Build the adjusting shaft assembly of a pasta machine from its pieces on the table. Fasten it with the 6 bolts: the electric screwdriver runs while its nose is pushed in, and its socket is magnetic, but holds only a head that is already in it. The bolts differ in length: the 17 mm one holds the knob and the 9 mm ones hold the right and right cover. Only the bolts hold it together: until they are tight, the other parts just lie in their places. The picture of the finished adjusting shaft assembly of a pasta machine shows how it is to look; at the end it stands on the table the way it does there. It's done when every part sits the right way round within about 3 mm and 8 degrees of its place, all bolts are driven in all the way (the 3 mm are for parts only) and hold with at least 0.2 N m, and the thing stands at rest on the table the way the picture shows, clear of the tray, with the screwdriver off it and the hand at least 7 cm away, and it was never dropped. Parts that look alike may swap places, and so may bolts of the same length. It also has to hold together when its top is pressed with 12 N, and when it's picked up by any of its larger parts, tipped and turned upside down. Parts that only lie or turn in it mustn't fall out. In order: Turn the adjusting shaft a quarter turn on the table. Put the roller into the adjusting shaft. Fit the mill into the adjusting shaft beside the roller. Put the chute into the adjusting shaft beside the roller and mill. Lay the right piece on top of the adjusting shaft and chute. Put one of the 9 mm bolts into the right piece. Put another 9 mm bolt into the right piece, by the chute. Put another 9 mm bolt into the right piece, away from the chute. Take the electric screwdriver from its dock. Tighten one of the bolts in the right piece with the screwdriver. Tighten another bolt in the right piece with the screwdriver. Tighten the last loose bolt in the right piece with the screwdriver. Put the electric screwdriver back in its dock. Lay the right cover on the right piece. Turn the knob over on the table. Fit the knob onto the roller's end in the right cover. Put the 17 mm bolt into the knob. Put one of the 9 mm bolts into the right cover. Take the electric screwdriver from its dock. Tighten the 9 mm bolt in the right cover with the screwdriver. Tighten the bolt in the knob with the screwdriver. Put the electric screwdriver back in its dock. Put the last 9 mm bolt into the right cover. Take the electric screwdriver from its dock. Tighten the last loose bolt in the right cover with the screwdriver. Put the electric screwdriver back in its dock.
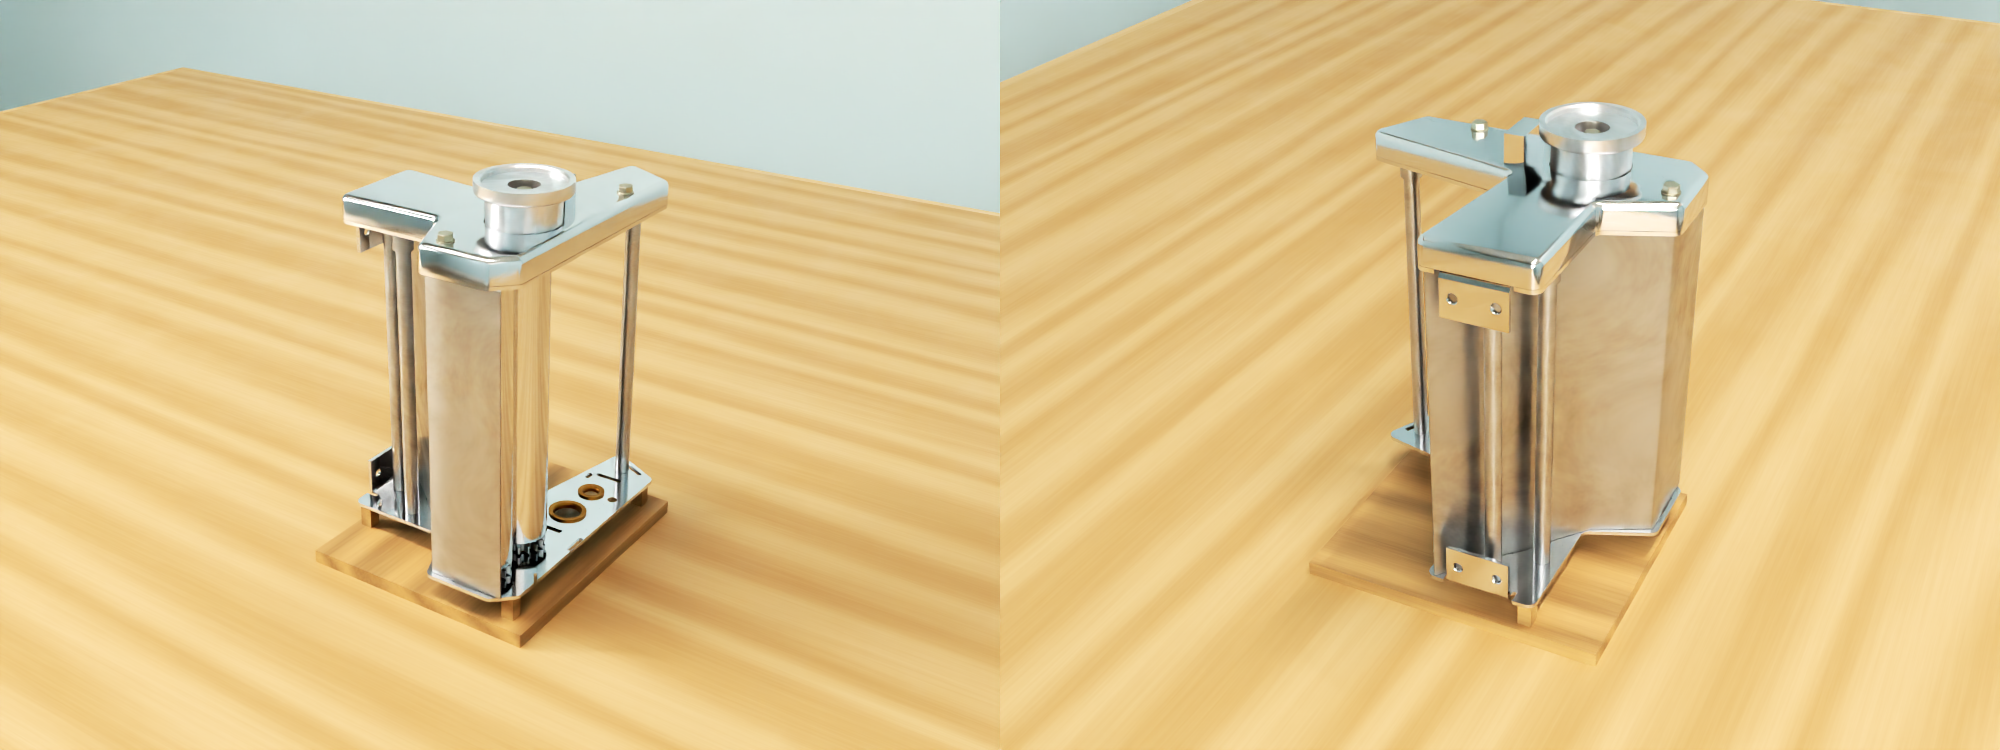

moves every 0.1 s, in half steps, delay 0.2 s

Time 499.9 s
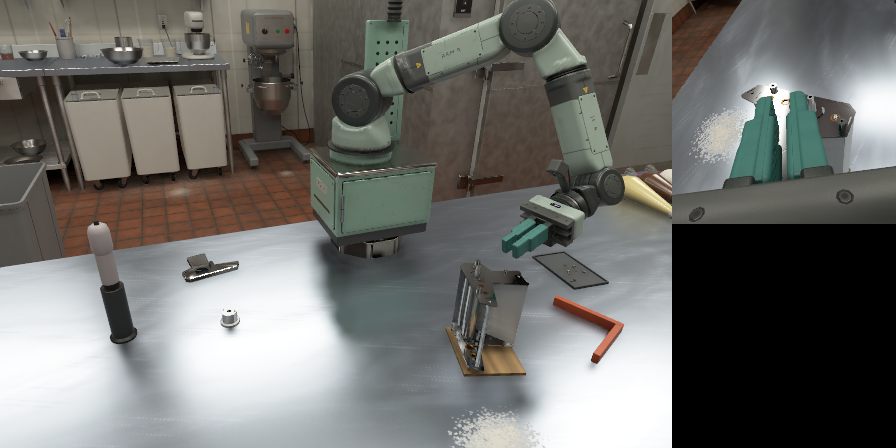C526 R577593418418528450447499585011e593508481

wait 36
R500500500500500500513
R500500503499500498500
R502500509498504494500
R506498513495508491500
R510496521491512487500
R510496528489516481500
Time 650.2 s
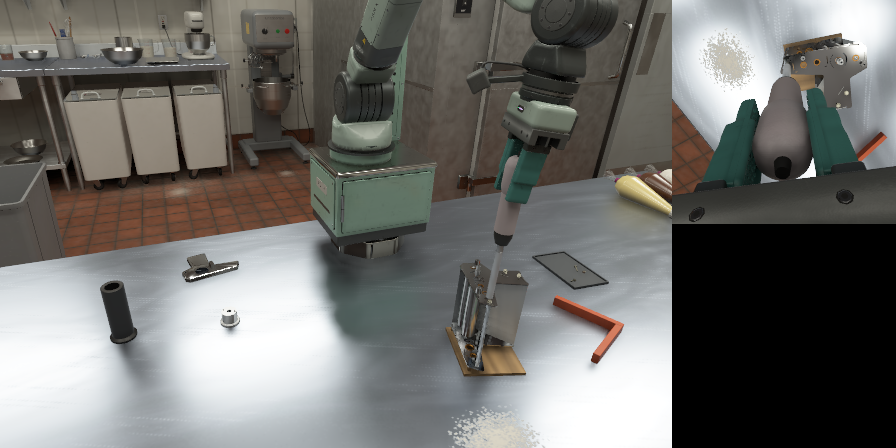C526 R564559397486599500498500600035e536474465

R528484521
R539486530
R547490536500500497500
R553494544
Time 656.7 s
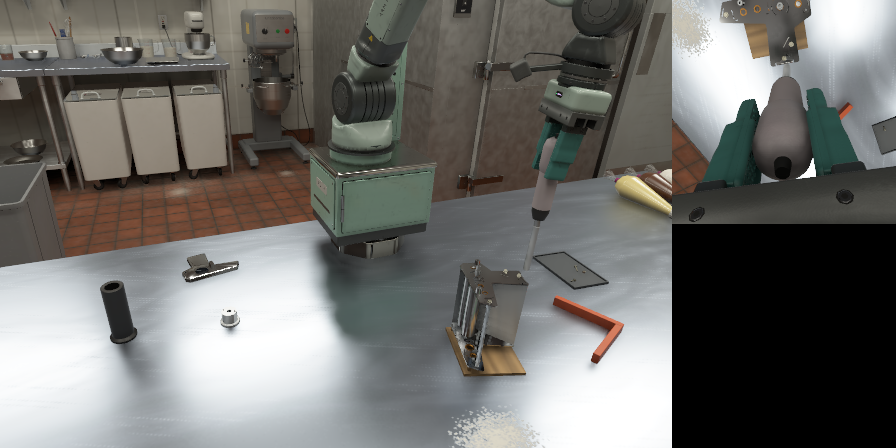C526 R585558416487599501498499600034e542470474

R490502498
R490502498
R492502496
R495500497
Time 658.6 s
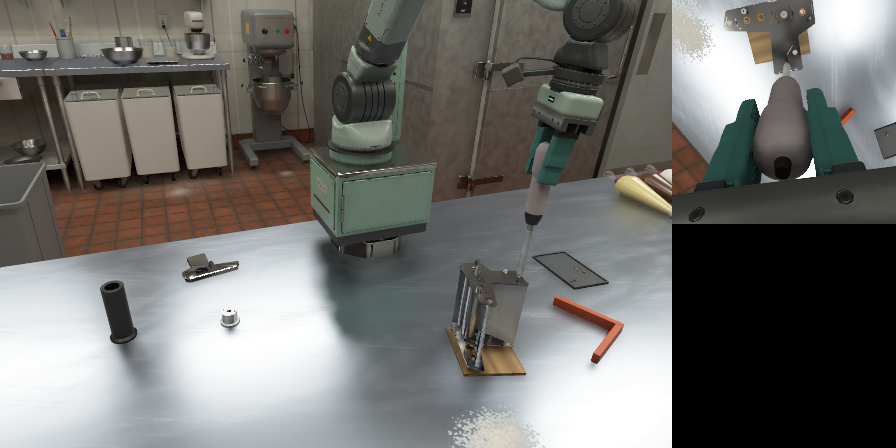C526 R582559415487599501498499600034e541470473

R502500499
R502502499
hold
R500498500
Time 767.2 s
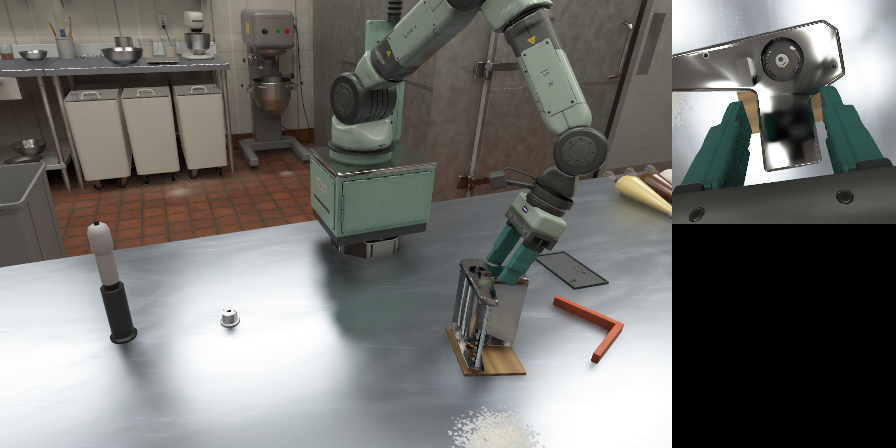C526 R574603416463593500499500600053e562489461

R497468500
R498462501
R501464502
R503470500
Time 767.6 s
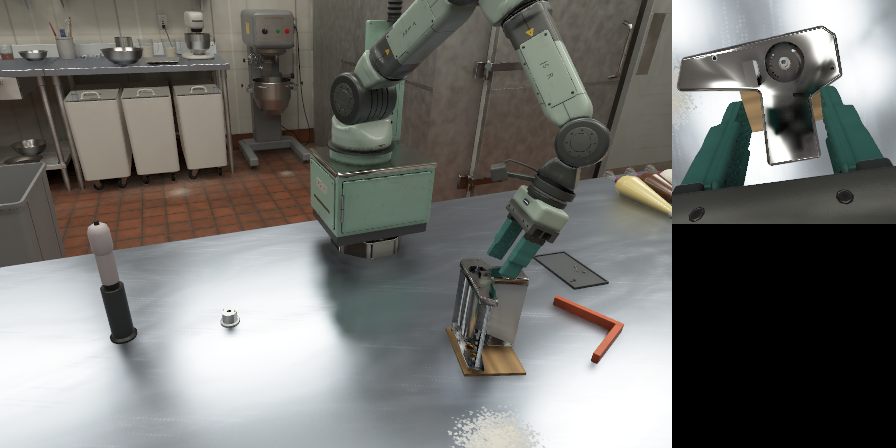C526 R574599416463593500499500600053e560487462

R500482500
hold
R500498500
hold
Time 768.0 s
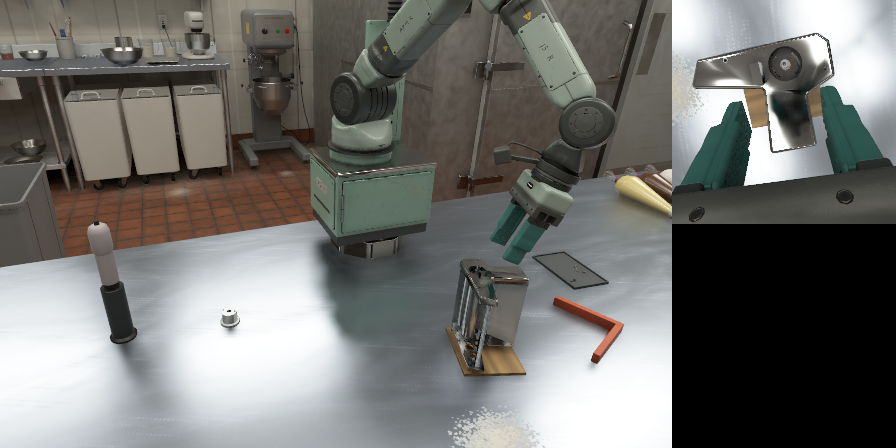C526 R574592416463593500499500600053e558483465

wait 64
R500500500500502500495
R497500500
R489500499500502500500
R475500498502508499500
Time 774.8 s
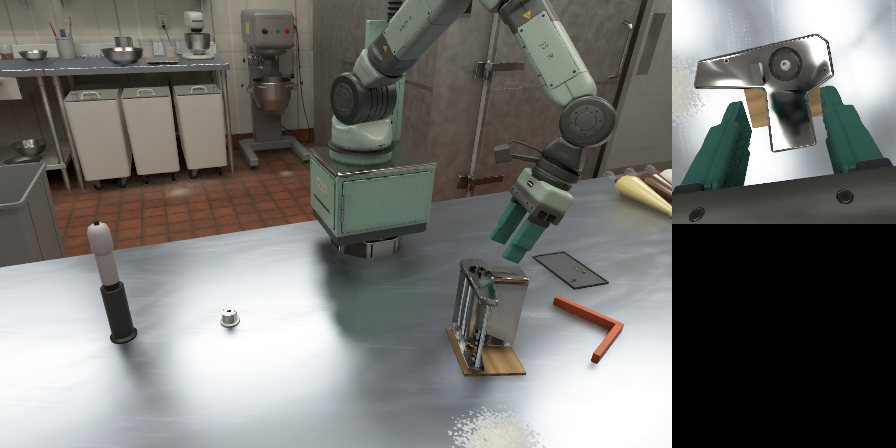C526 R574592416463593500500500600053e558483465

R458502497500514497500
R436504496500520497500
R419504498502524496500
R412506498502528496500
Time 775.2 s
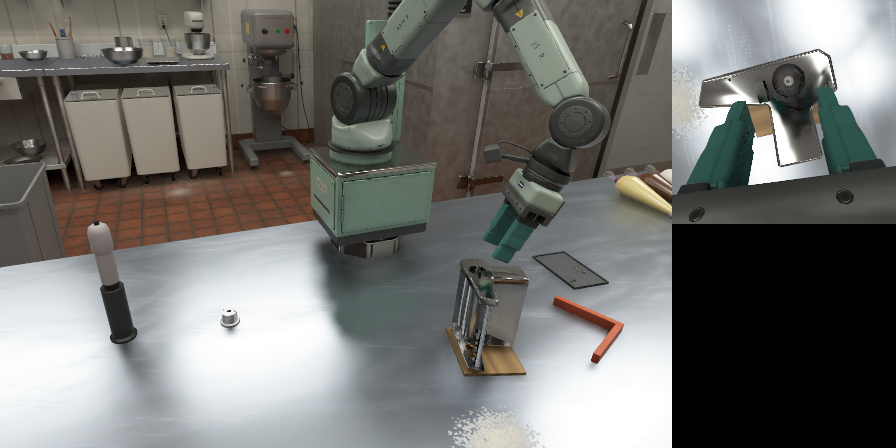C526 R569592416463593503505499600048e556482464

R411510500502530496500
R409518501502530496500
R409526501500528494500
R413530503499528496500
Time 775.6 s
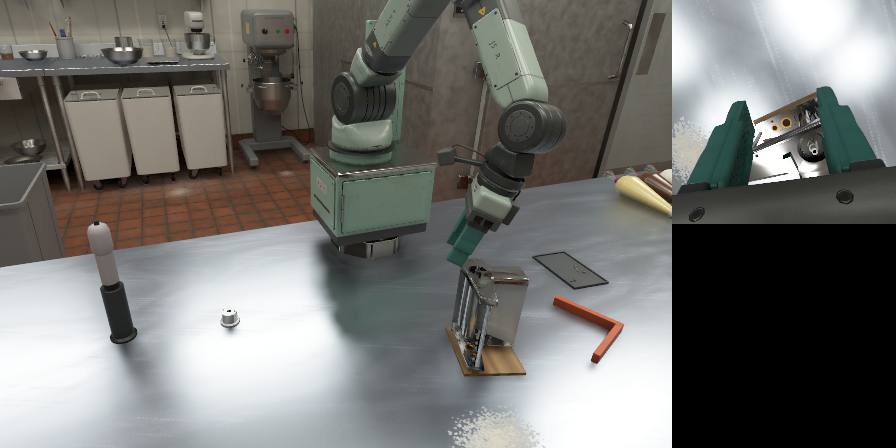C526 R551594415468594511525498597048e547480461

R409532504500528497500
R413532506500526497500
R413534508499528496500
R416532509497528497500
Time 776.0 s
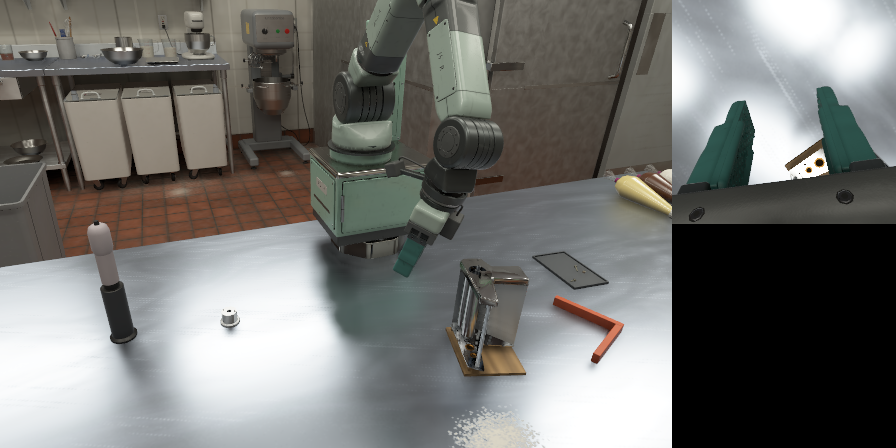C526 R531600416474595517545497589048e537481457

R413532511497528497500
R415532514497528497500
R409532517497528497500
R412534517496528498500
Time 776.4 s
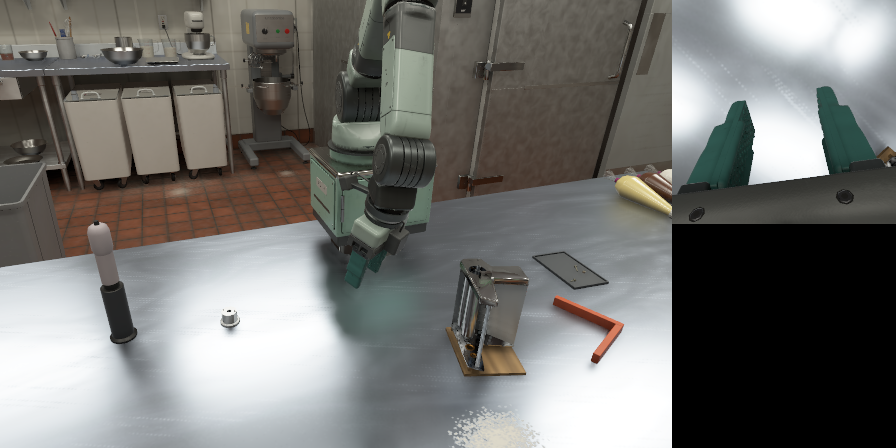C526 R513607418480596521563496578048e527483452

R415534517496528498500
R413534518495528497500
R416532519493528498500
R416532519494528500500
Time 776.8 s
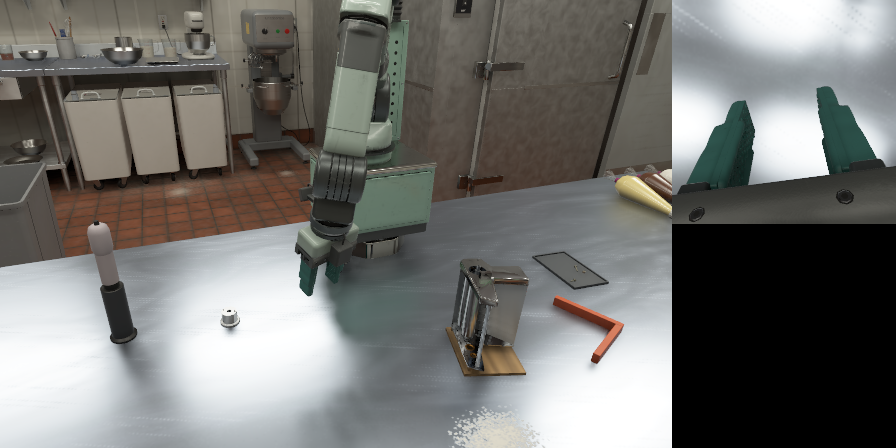C526 R493615422487597522578496563048e515487448

R412534520494528500500
R412534520493528498500
R416534521492528499500
R419532525493526501500
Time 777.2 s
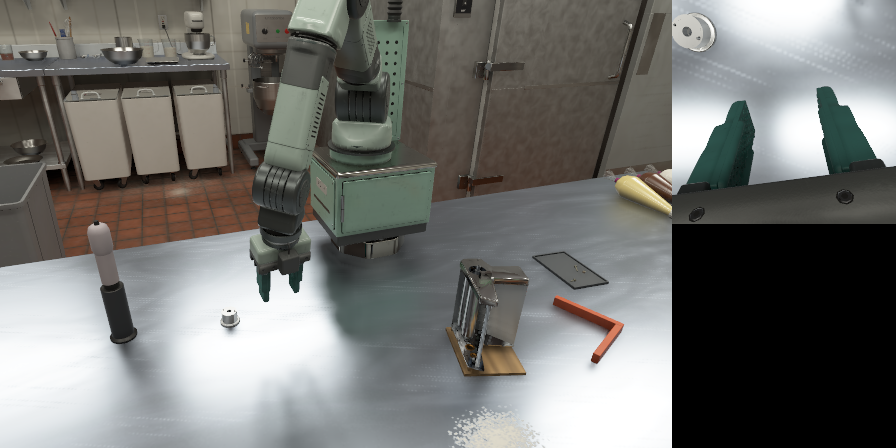C526 R475622426493598520589497545048e500492446

R427528525493524501500
R440522519494520500500
R456516513496514501500
R477508507
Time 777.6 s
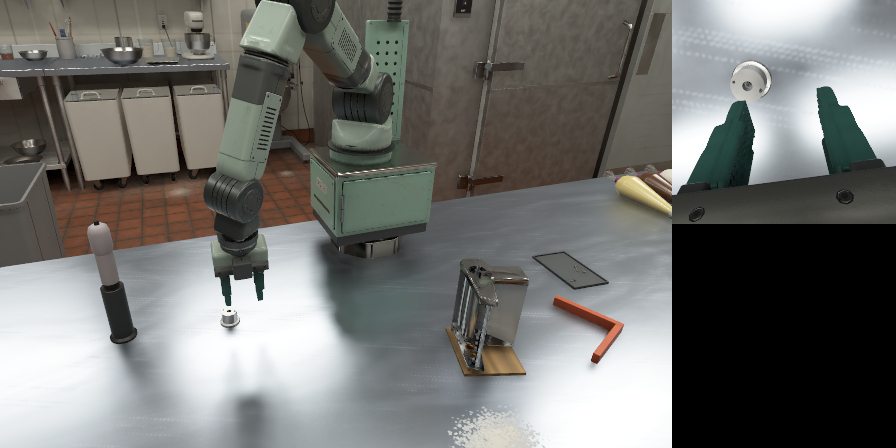C526 R458629431497599516596499527048e485497448

R487504503498502501500
R496502501500502500500
hold
hold
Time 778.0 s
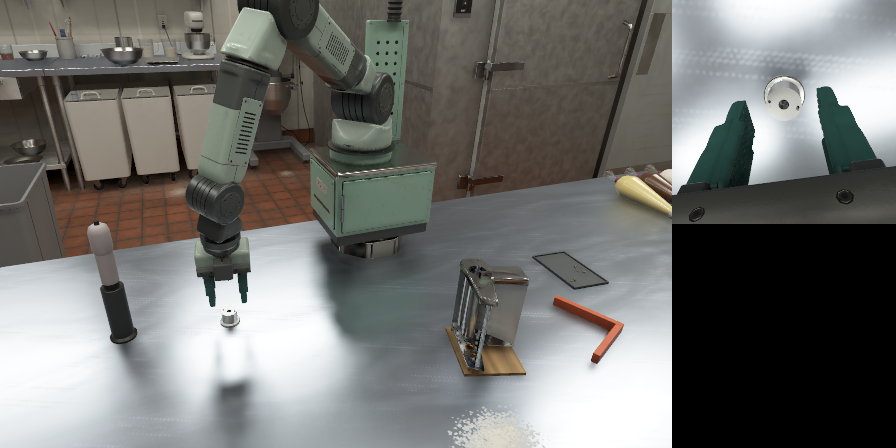C526 R451631433497599514598500520048e479500449

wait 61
R500500500500500500503
R500498500
R502498499498502501497
R502498499497506503500
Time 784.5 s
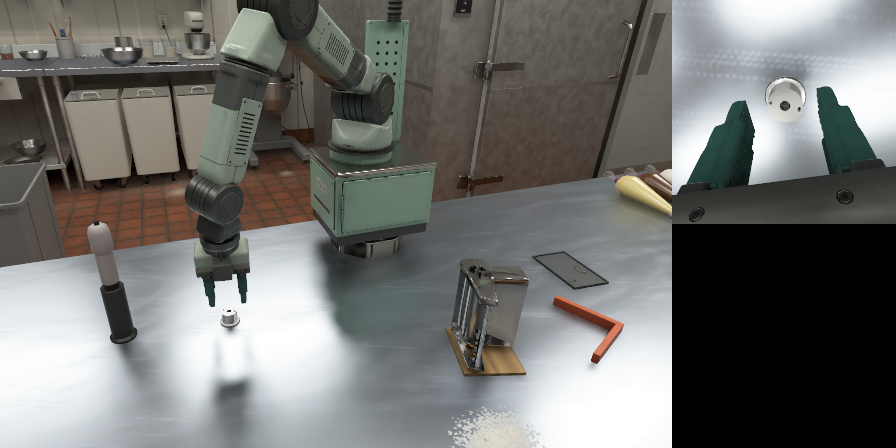C526 R451631433498599514598500519049e479500449

R500498497493512504500
R499498496490520506500
R500496494487526506500
R502494493485528507500
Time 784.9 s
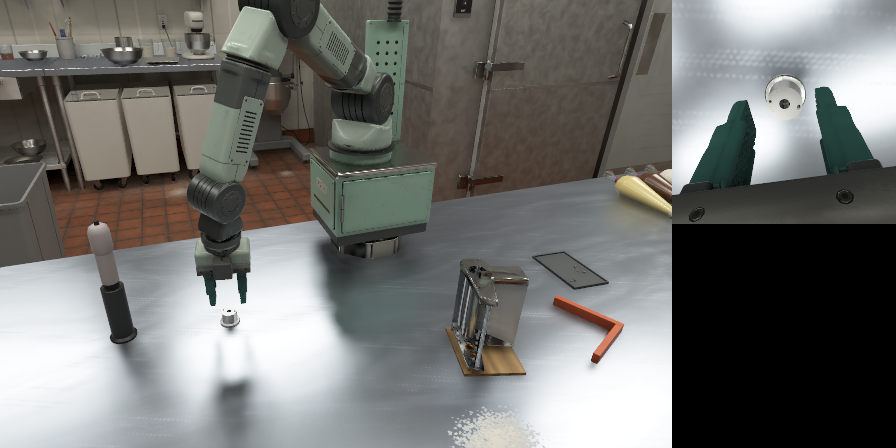C526 R451631432497599511599502515046e480499449

R502494493484532509500
R501494492484532509500
R501494492485532510500
R502494493485532510500
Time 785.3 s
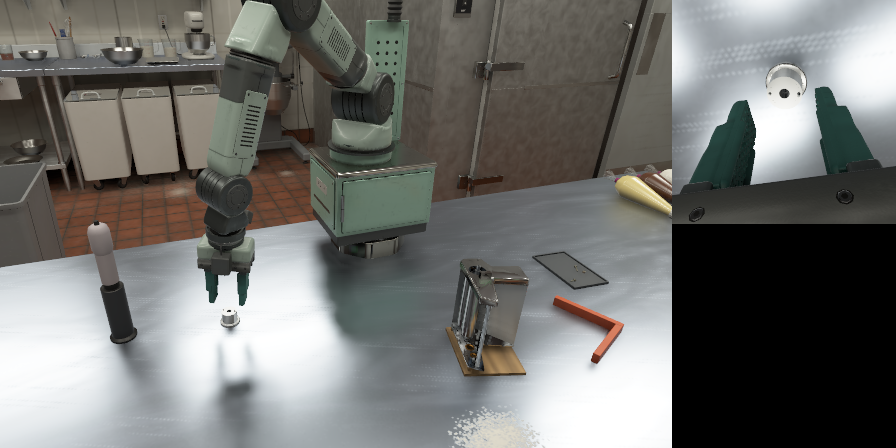C526 R451630431492600502599508493046e481496451

R503494495485532510500
R502494496485532510500
R500494494485532510500
R500496494485532513500
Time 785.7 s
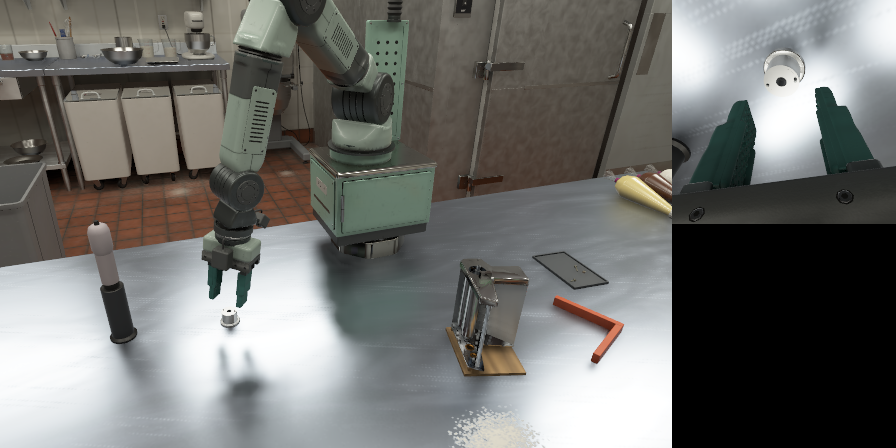C526 R452628429484599493594513469046e483494451

R502496496486532512500
R502498496486532512500
R502498496486532512500
R504498499488532513500
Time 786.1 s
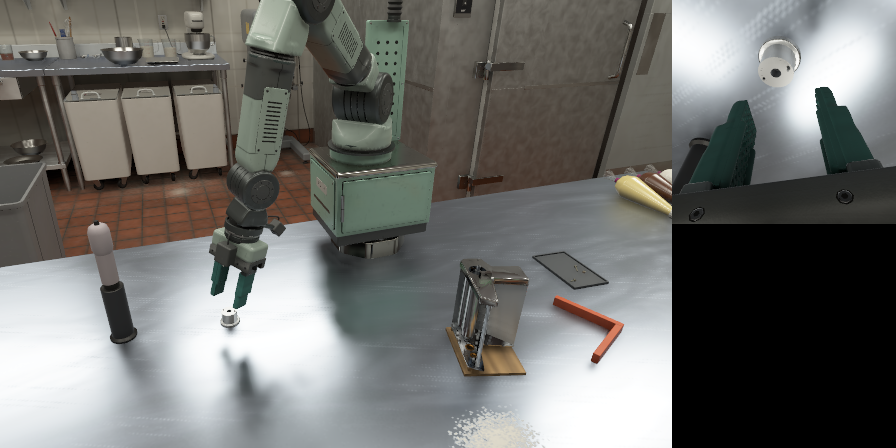C526 R452627428474596488582516446046e487493450

R504498499488532513500
R503500497488532513500e527510482
R503500500489532512500
R504502502489532512500
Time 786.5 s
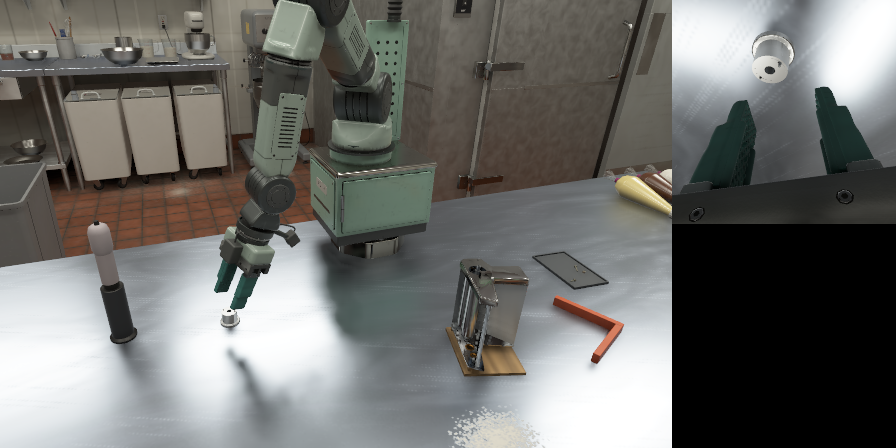C526 R452627428462591486565516426046e494494446

R504504502488532513500
R504504502489532515500
R506506500490532513500
R507508502490532513500
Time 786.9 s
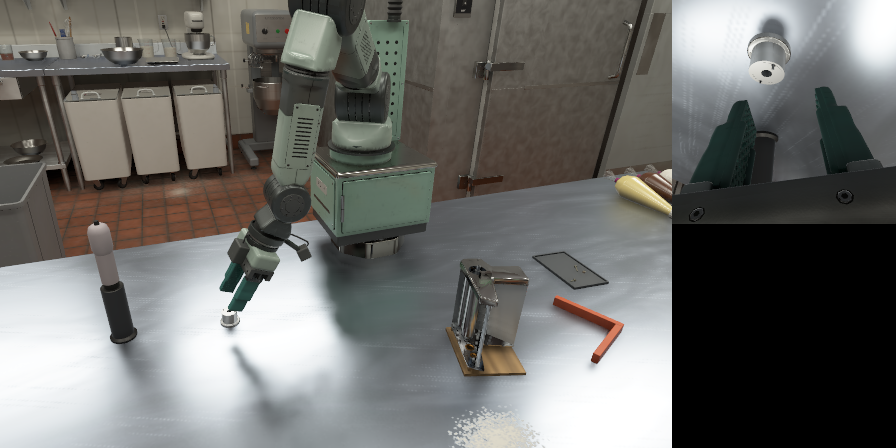C526 R453627428450586489544514411046e500497442

R508508504489534515500
R510508505489532515500
R510510505490532513500
R508510506492532512500
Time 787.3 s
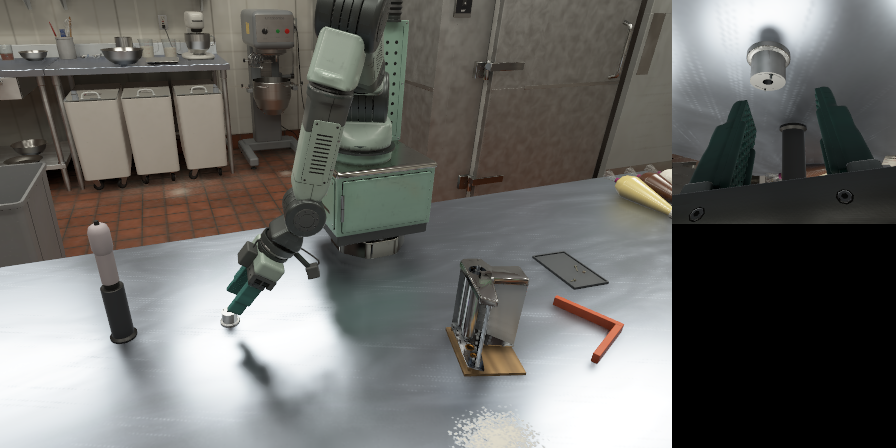C526 R454629429440580496519510402046e510503437

R505512506492530512500e514526486
R501514507493524511500
R495518507494518508500
R487522503497510505500
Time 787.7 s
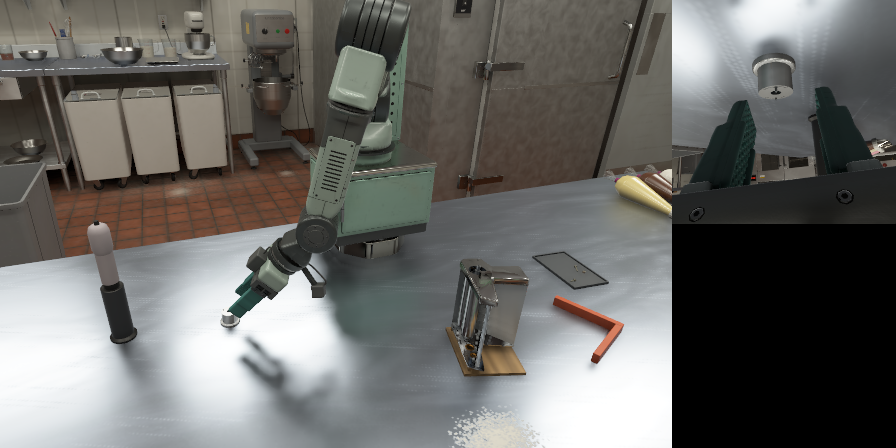C526 R456631430432573506495504400046e516509433

R480524504498504504500
R478524505498502501500
R481520503
R486514502
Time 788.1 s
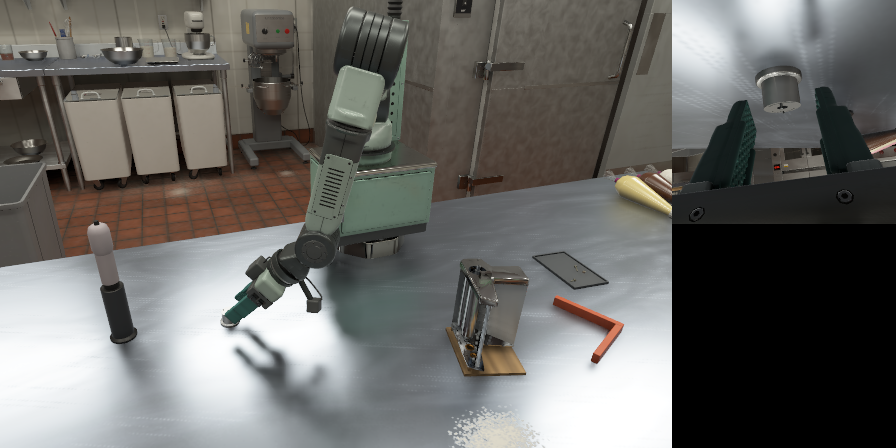C526 R453635431430570510486500401046e515515431

R491508502
R496504501
hold
R500502500
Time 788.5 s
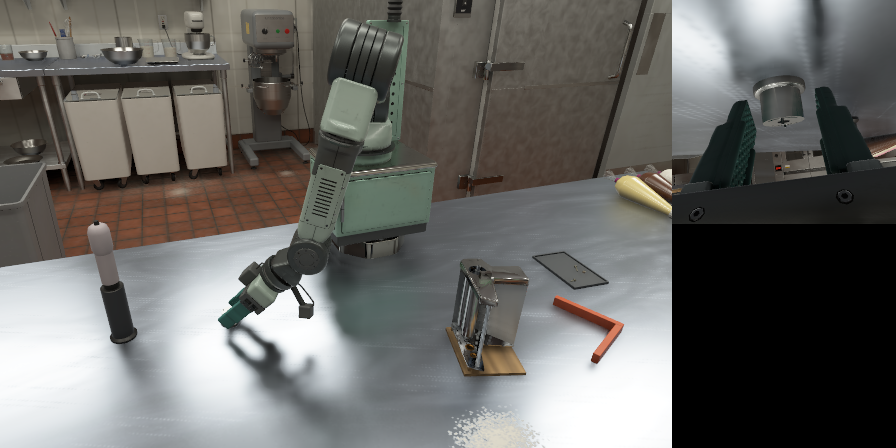C526 R450639432430570510485500401046e513519430

R500500500500500500460
R500500500500500500460
R500500500500500500460
hold
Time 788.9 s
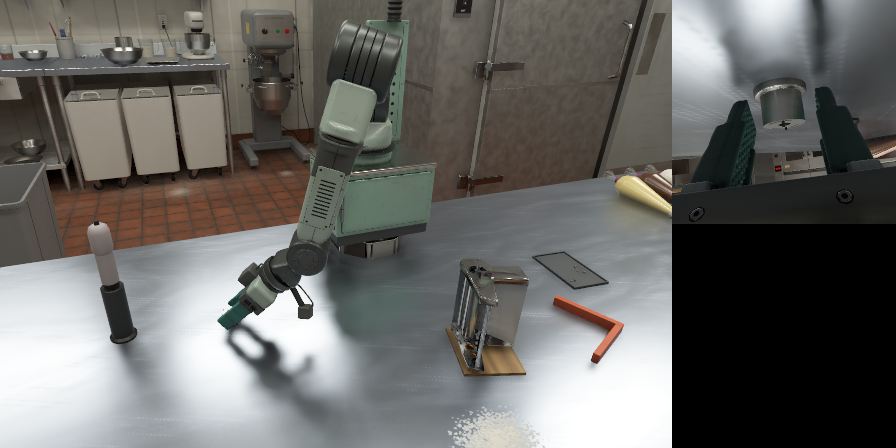C526 R450639432430571510485500401041e513519429

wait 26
R500500500
R500498500
R500492500
R499486498499500496500
R499482498495502491500
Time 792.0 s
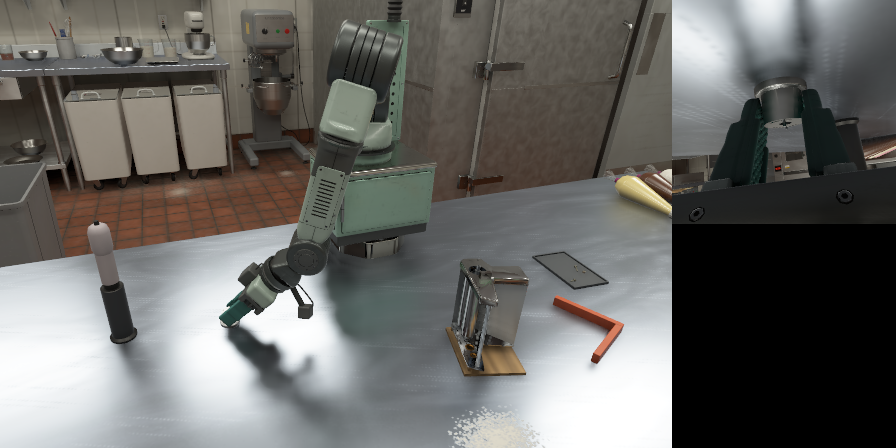C526 R450639432430571510485500401029e513519429

R496480498493504485500
R495482497490504479500
R496488495486506475500
R496492495485508470500
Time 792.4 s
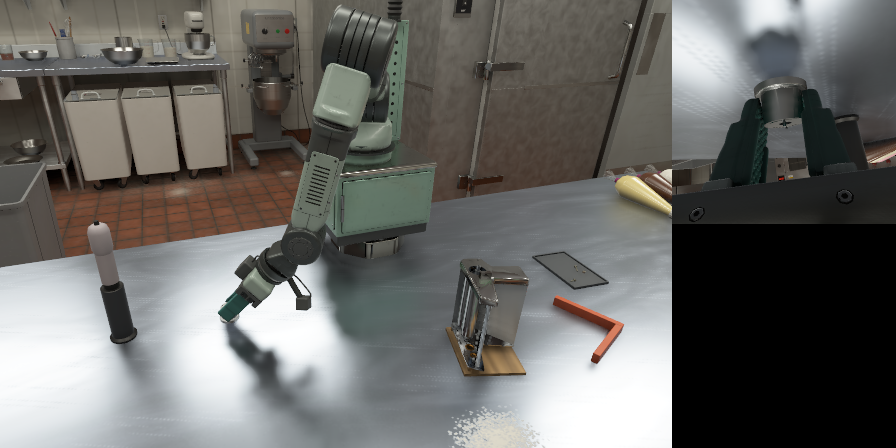C526 R450635431435575509484498401029e510513432

R496494495486508468500
R496494495483506467500
R497492497483506467500
R499490498484508469500
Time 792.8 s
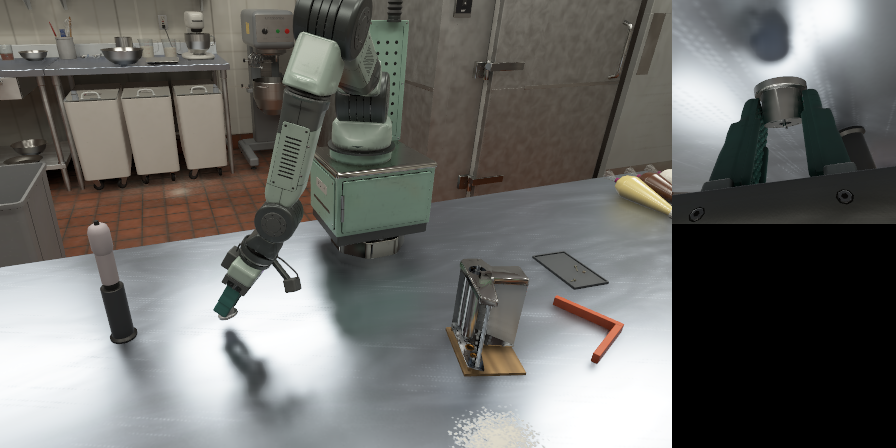C526 R449633430452588504478492403029e499504438

R500492497484508469500
R499494498484508466500
R499496498484506466500
R500496497486506468500
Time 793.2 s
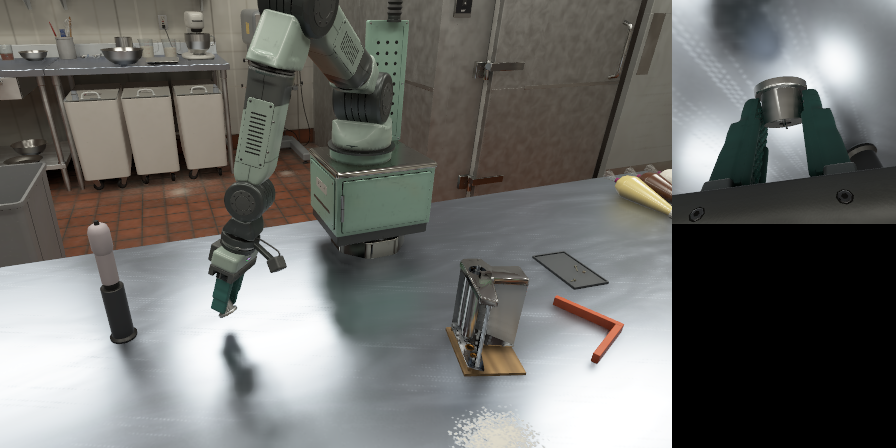C526 R449632430474596494470486406029e486498447

R500498500486508468500
R500500500486508468500
R501502502486506468500
R501504502486506468500
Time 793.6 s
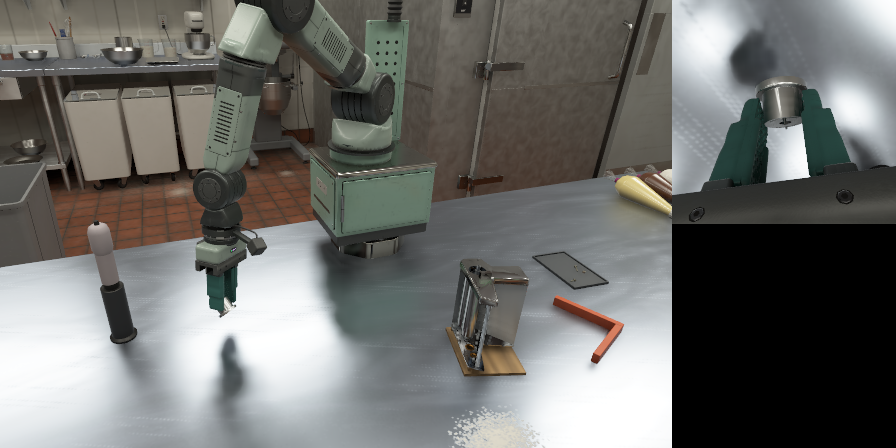C526 R449631430498599484461485409029e476497453

R501506502486508468500
R501506502487508466500
R501506504487506466500
R500506506487506466500
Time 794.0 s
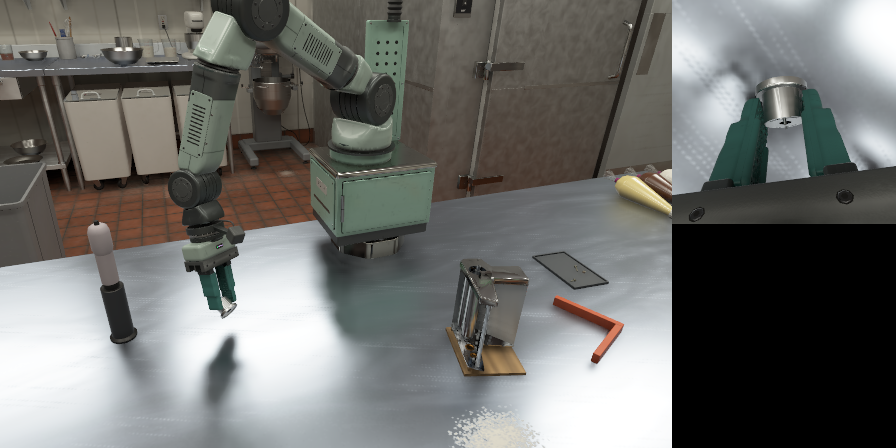C526 R449632430521594473452486413029e465501458

R501506504486506468500
R500506503486506468500
R501506504487508466500
R502508506488506468500
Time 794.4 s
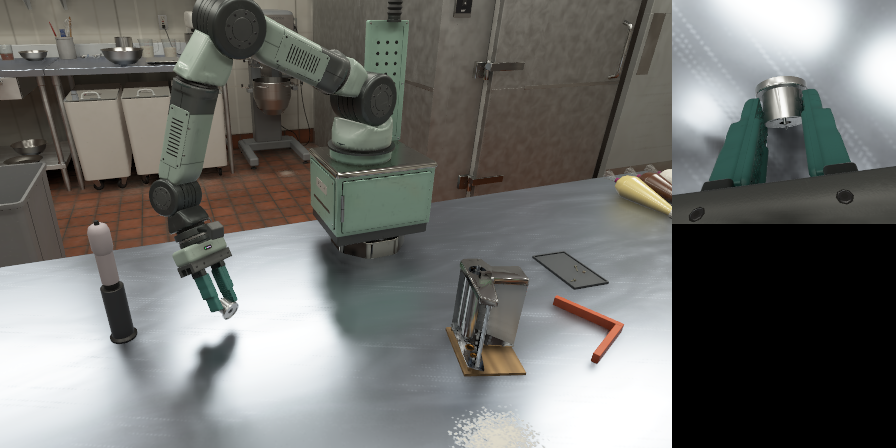C526 R450633431541583463446491417029e455509463

R501508507487506469500
R500508506488506473500
R498512504490504479500
R500516503494502487500
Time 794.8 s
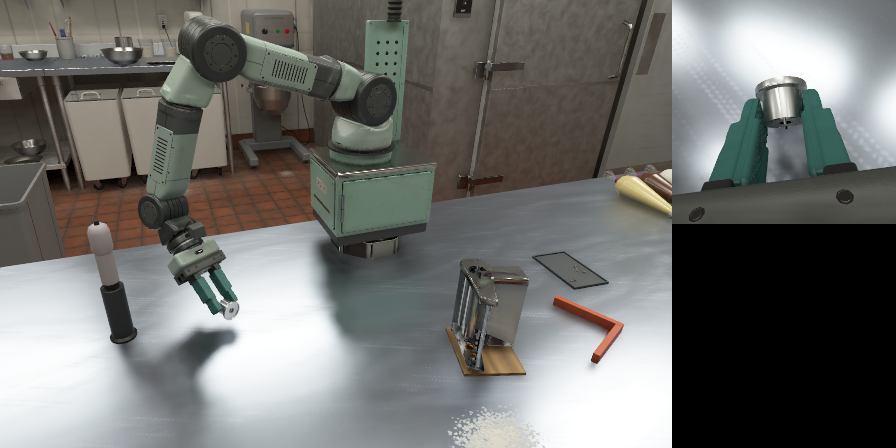C526 R450635432558567454440497420029e446520468

R501516502
R500512500500500497500
hold
R502502499
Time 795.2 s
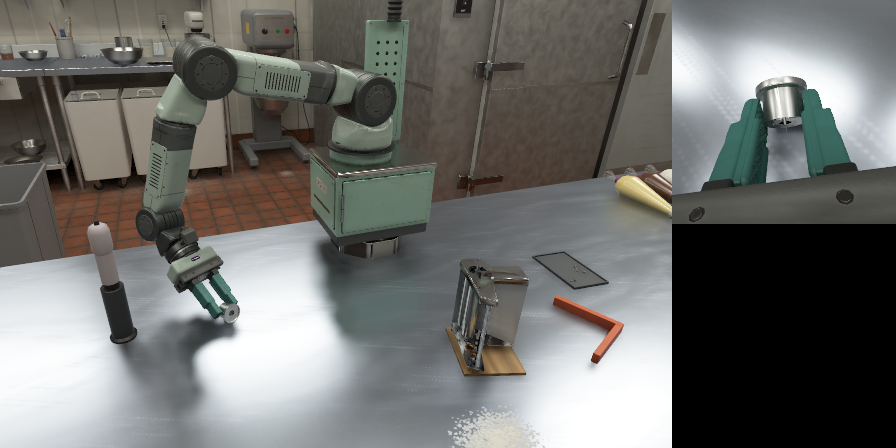C526 R450638432564558450438500421029e441527471

hold
hold
hold
hold
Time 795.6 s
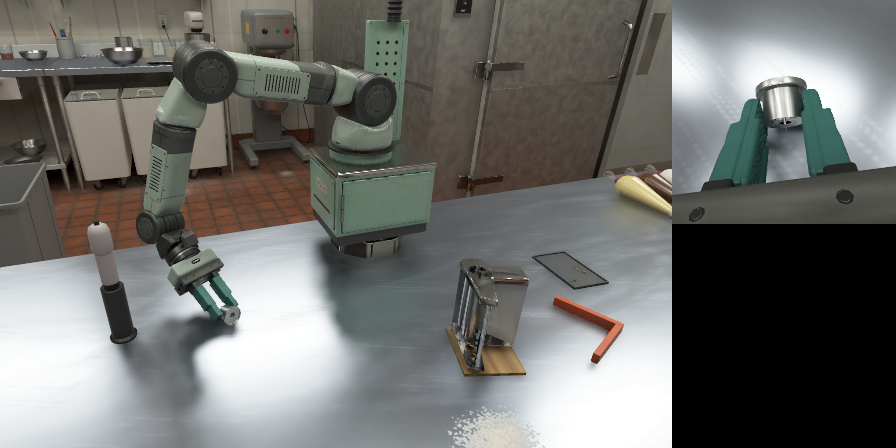C526 R450638432564558450438500421029e441529471

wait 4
R500504500
R500508500
R500510500
R500500500
hold
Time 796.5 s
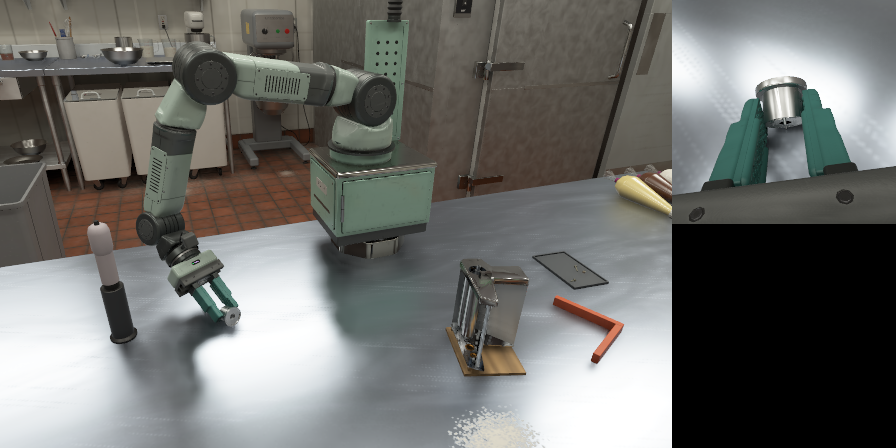C526 R450639432564558450438500421029e441529471

hold
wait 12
R500500500500500500515
hold
hold
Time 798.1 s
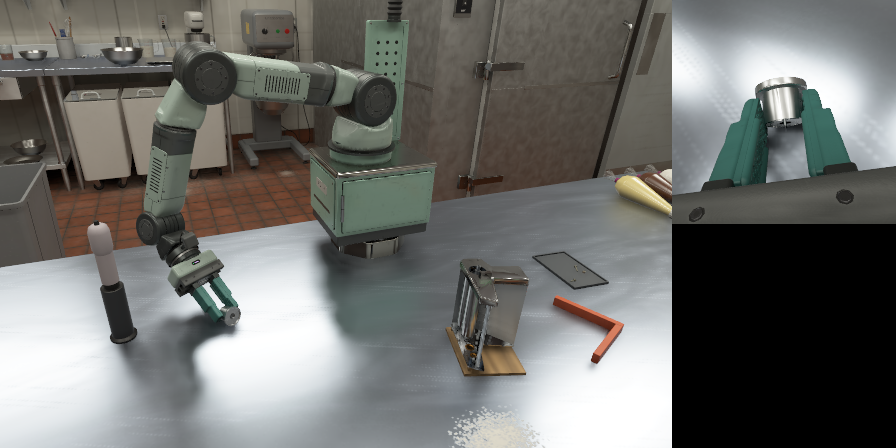C526 R450639432564558450438500421029e441529471

hold
R498498501
R495496504
R492492506
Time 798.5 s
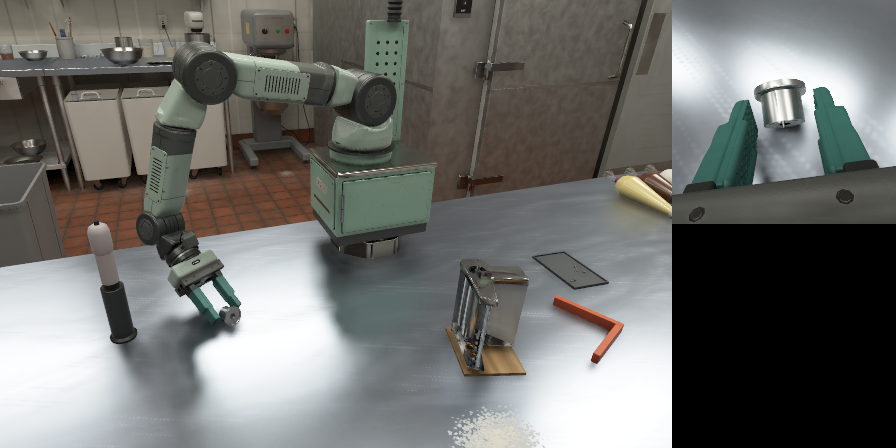C526 R450639432564558450438500421044e441529471

R485486510
R480480514
R477474517
R482474516
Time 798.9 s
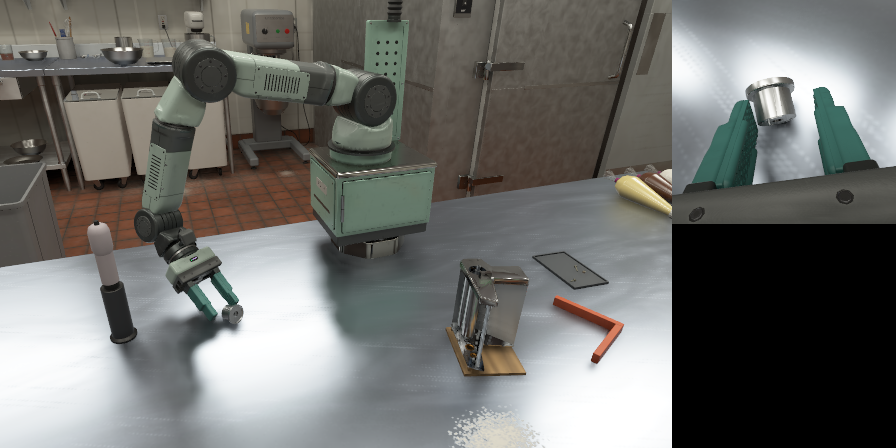C526 R448637433564558450438500421044e441528472

R485478513
R491486508
R495494504
hold
